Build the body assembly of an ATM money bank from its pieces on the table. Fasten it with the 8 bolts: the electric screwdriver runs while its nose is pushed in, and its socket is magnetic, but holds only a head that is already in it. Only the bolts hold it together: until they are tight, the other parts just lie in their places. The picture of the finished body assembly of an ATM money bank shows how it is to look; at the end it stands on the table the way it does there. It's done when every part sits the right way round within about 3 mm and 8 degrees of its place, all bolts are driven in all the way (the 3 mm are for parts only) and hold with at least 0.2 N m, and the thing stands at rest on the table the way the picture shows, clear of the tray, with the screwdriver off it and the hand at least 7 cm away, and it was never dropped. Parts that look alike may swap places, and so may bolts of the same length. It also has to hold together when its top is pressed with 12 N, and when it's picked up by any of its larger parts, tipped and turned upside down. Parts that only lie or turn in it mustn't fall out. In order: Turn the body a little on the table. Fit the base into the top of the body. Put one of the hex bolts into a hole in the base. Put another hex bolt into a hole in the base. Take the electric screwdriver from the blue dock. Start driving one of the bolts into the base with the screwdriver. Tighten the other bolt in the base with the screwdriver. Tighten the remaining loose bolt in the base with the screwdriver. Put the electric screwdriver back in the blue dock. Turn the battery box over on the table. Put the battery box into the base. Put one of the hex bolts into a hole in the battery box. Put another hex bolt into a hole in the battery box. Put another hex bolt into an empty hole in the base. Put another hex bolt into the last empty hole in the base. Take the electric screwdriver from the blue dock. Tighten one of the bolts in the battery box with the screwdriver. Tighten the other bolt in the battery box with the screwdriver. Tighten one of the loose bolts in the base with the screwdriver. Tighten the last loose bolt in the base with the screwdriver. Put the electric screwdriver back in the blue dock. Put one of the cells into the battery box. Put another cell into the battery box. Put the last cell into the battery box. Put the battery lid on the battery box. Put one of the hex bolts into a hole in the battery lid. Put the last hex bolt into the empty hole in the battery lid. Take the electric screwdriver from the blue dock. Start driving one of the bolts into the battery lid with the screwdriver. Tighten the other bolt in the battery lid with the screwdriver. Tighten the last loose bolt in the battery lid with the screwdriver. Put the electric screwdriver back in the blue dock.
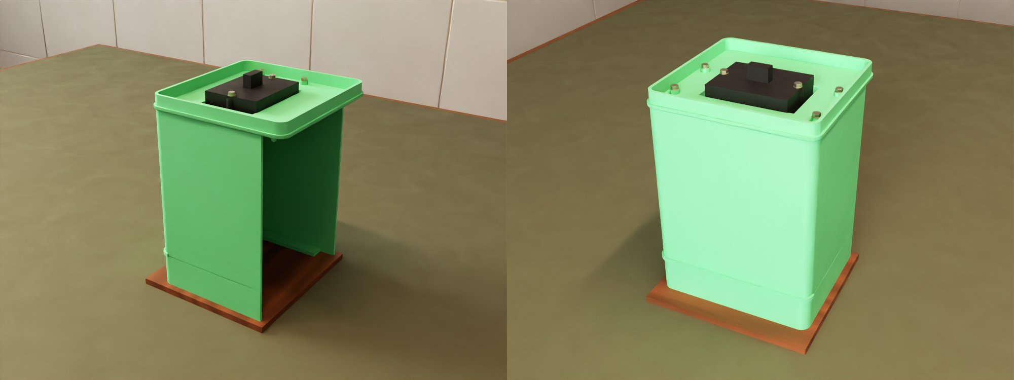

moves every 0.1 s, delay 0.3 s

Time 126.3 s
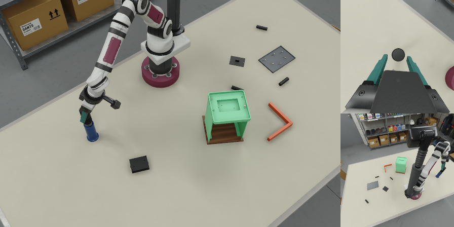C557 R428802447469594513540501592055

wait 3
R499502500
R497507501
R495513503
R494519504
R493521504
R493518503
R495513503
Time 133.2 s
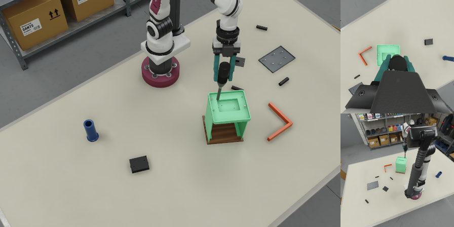C557 R553754449503595469401500488036

R534515501499484499500
R518514501499492499500
R506509500
hold
hold
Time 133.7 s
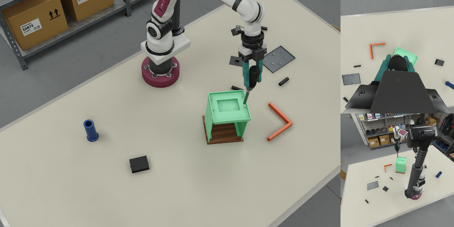C557 R573761450514594470410500456036

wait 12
R500502502
R500505504
R500507504
R500508503
R500506502
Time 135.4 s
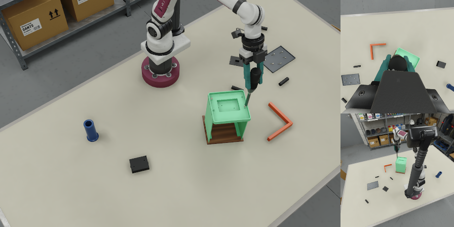C557 R574763450515594469410500456036

R500504500
R501504499
hold
R501503499
hold
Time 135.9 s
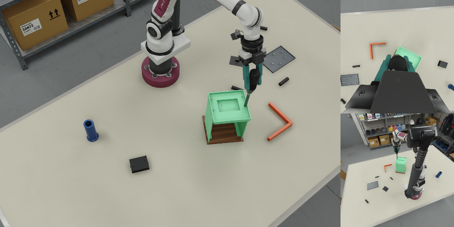C557 R574766451515594470410500456036

hold
R500502499
hold
hold
hold
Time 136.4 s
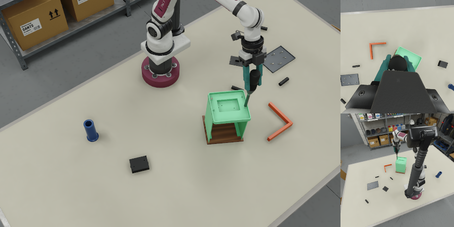C557 R574766451515594470410500456036

hold
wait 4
R501504499
R501507499
R500509499
R500510500
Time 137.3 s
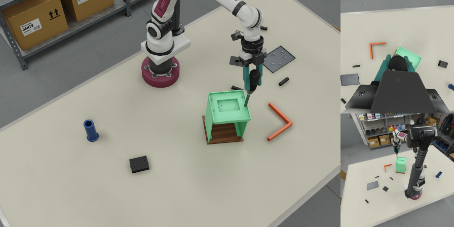C557 R574766451515594470410500456036

R500511499
R501511499
hold
hold
hold
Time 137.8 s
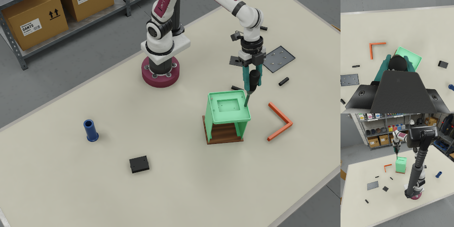C557 R574767451515594470410500456036

hold
hold
hold
hold
hold
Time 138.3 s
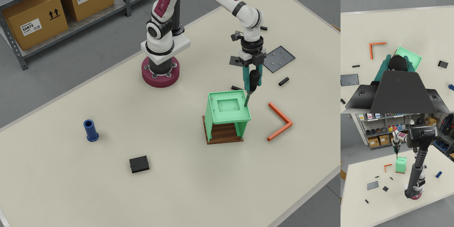C557 R574767451515594470410500456036

hold
hold
hold
hold
hold
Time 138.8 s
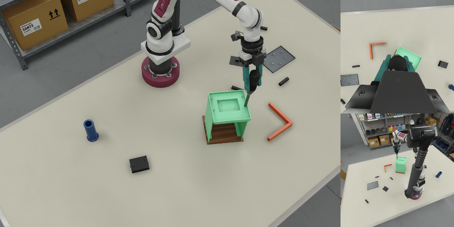C557 R574767451515594470410500456036

hold
hold
hold
hold
hold
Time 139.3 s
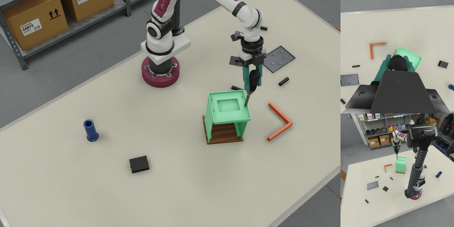C557 R574767451515594470410500456036

hold
hold
R500507499
R500503499
R501501499
R501501499
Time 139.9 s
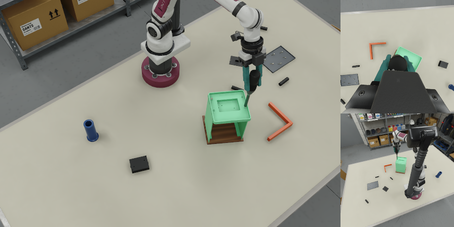C557 R574767451515594470410500456036

hold
hold
hold
hold
hold
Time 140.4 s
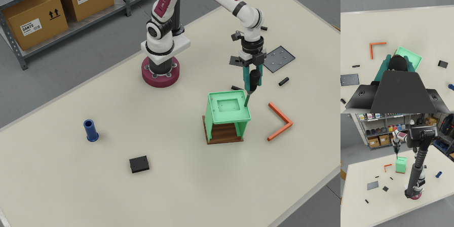C557 R574767451515594470410500456036

hold
hold
hold
hold
hold
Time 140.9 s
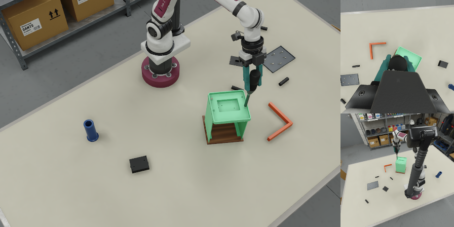C557 R574767451515594470410500456036

hold
hold
R500500499
R499498499
R499497499
hold
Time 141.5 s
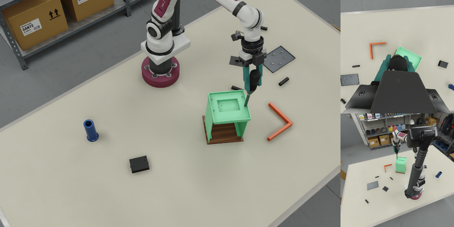C557 R574766451515594470410500456036

hold
hold
hold
hold
hold
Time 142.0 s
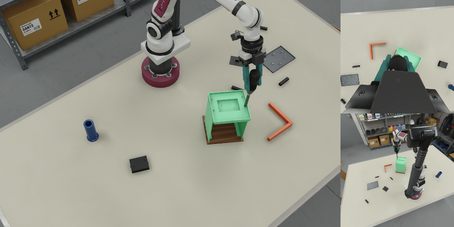C557 R574766451515594470410500456036

hold
hold
hold
hold
hold
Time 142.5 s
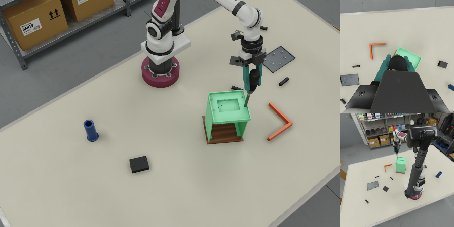C557 R574766451515594470410500456036

R500500501
R500502501
R500502500
hold
hold
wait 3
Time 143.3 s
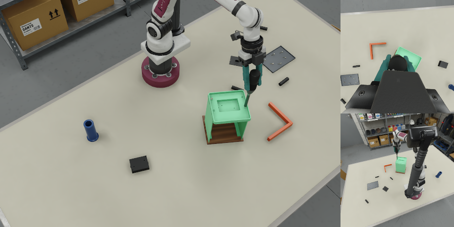C557 R574766451515594470410500456036

R500502500
R500505500
R500507500
R500509500
R500509500
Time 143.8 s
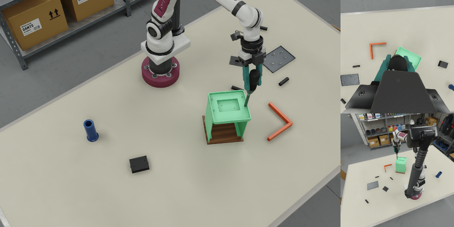C557 R574767451515594470410500456036

hold
R500509499
hold
hold
hold
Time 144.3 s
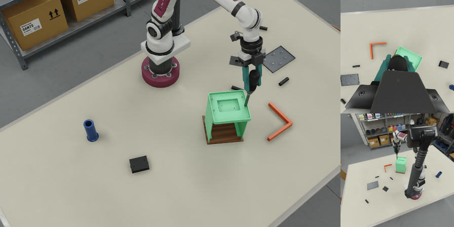C557 R574767451516594470410501456036

hold
hold
hold
hold
hold
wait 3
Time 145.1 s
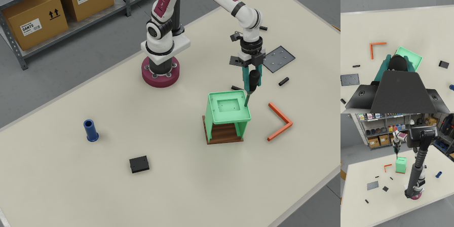C557 R574767451516594470410501456036

hold
hold
hold
hold
hold
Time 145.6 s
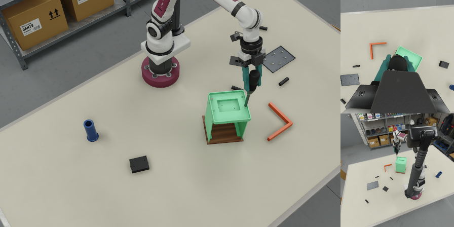C557 R574767451516594470410501456036

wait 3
R500507499
R500503499
R500500499
hold
hold
R499502499
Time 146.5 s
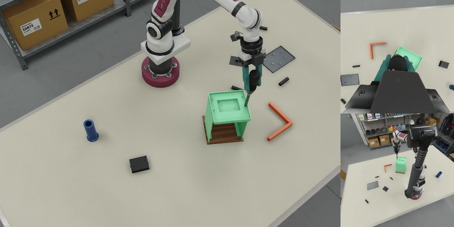C557 R574767451515594470410501456036

hold
hold
hold
R500502499
hold
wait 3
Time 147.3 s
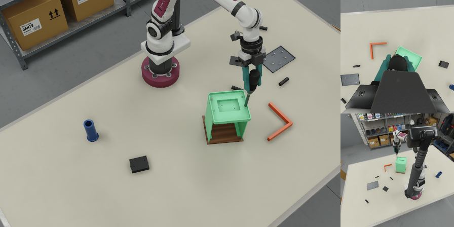C557 R574767451516594470410501456036

hold
hold
hold
R499500499
R499497498
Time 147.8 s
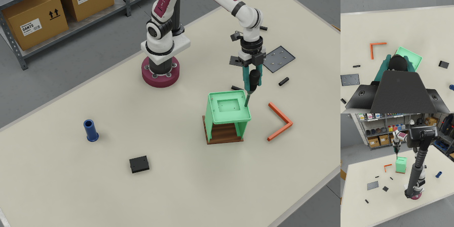C557 R574767451516594470410501456036

hold
R500498499
hold
hold
hold
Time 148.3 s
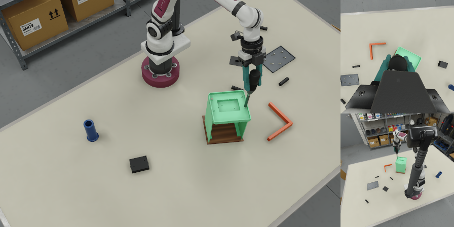C557 R574766451515594470410500456036

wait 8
R500500501
hold
hold
hold
hold
hold
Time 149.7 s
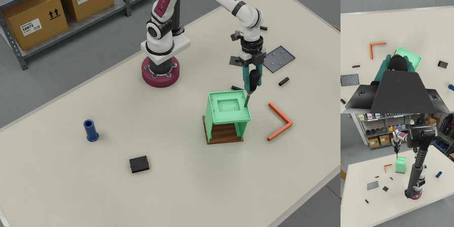C557 R574766451515594470410500456036

hold
R501500500
R501501500
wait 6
R500503500
R500506500
R501508500
R501508501
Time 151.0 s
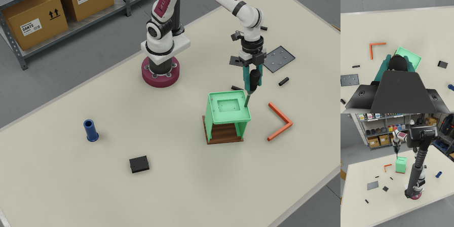C557 R574766451515594469410500456036

R501508501
hold
hold
hold
hold
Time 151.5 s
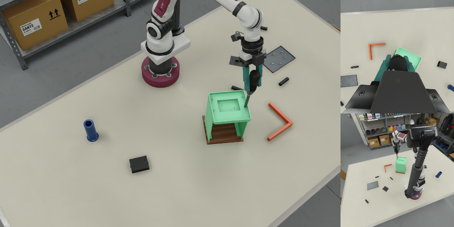C557 R574767451514594469410499456036

hold
hold
hold
hold
hold
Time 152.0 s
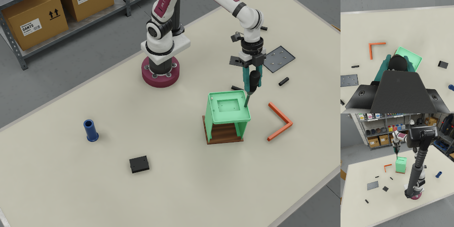C557 R574768451515594469410499456036

hold
hold
hold
hold
hold
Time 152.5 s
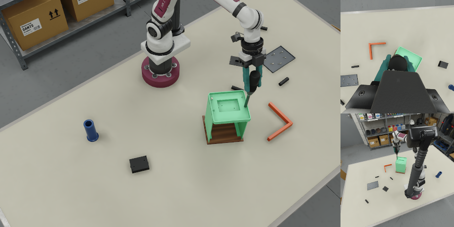C557 R574768451515594469410499456036

hold
hold
hold
hold
hold
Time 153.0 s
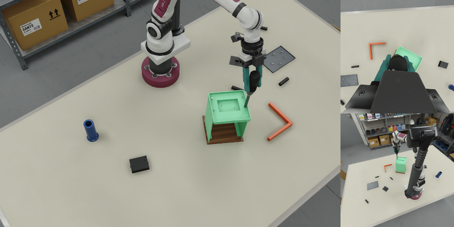C557 R574768451515594469410499456036

hold
hold
R500502500
R501498500
R501496500
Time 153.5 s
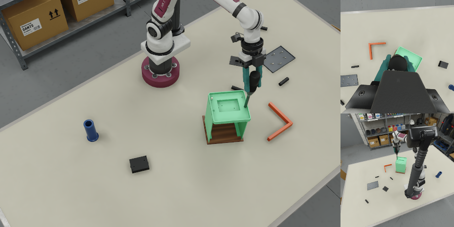C557 R574768451515594469410499456036

hold
hold
hold
hold
hold
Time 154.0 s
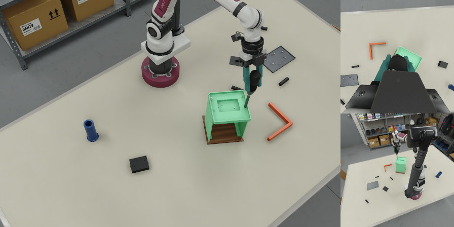C557 R574767451514594469410499456036

hold
hold
hold
hold
hold
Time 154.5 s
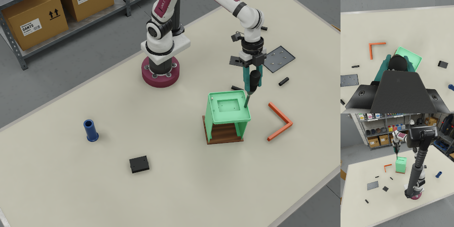C557 R574767451514594469410500456036

hold
hold
hold
hold
hold
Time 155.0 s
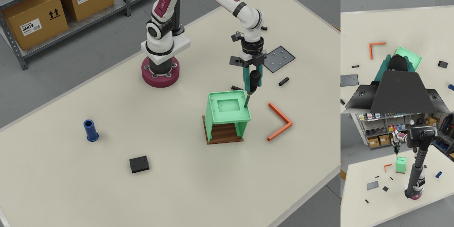C557 R574767451514594470410500456036

hold
R500500500
R499501500500499498500
R497502499501500497500
R496502499501500496500
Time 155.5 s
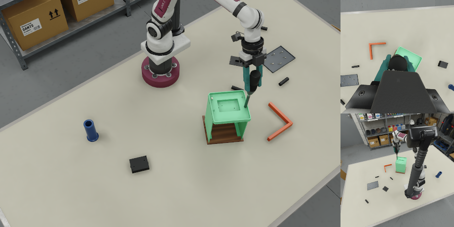C557 R574767451514594470410500456036

R495502500500500495500
R493501500500500494500
R492502499501500494500
R492502499501500494500
R492502499501500494500
